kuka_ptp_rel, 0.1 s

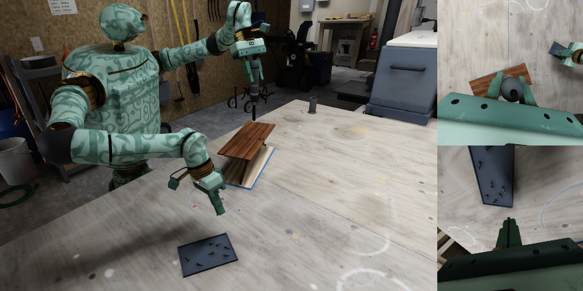R joints 98 57 -101 99 89 -77 20, 582 -331 88, 35 -7 -94, -72 62 -31, 2. L joints 114 12 -71 69 122 -111 55, 615 10 374, 31 -26 -91, -64 -77 0, 31. Torso joints 253. Base. Camera 782 -847 601, -30 82 -48, 95 31 -6

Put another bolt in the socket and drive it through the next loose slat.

R: PTP_REL {A1 -0.44, A2 0.09, A3 0.39, A4 2.44, A5 -3.54, A6 1.37, A7 -4.11}
R: GRIP(0.1)
L: GRIP(0.0)
